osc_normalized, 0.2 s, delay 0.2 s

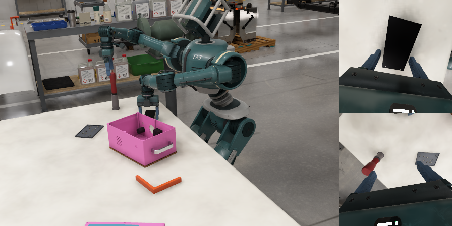R 419 -342 268, -1 0 -100, 50 87 0, 110. L 302 -144 27, 0 0 -100, -80 59 0, 77. Base. Camera 1170 1598 833, -46 -81 -38, -86 51 -5

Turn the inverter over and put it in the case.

[0.000, 0.000, 0.000, 0.000, 0.000, 0.000, -1.00, 0.000, 0.000, 0.000, 0.000, 0.000, 0.000, -0.40, 0.000, 0.000, 0.000]
